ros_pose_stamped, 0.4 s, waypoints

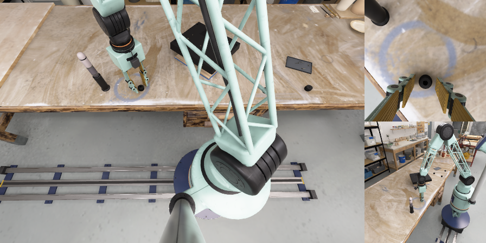R 591 169 33, 0 0 -100, 33 -94 0, 54. Base. Head -26 65. Camera 35 184 653, 38 -19 -91, -44 -90 0
pose: {position: {x: 0.5914, y: 0.1693, z: 0.0329}, orientation: {x: -0.986, y: -0.169, z: 0.000, w: 0.001}}
gripper: {position: 0.0539}
base: {forward: 0.0000, left: 0.0000, turn_left: 0.000}
head: {pan: -0.454, tilt: 1.135}

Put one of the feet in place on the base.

pose: {position: {x: 0.5909, y: 0.1695, z: 0.0288}, orientation: {x: -0.986, y: -0.168, z: 0.002, w: -0.004}}
gripper: {position: 0.0309}
base: {forward: 0.0001, left: 0.0003, turn_left: 0.000}
head: {pan: -0.443, tilt: 1.135}
